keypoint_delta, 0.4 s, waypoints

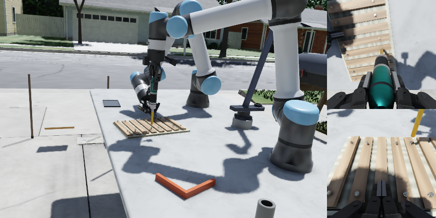R -22 407 1362, 40 52 -75, -88 0 -47, 0. L -24 222 1202, 0 100 0, 31 0 -95, 30. Camera 443, 2 26 96, 100 -7 0

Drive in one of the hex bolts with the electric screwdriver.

R500505499500502502500502502 L500499500497501509503500490
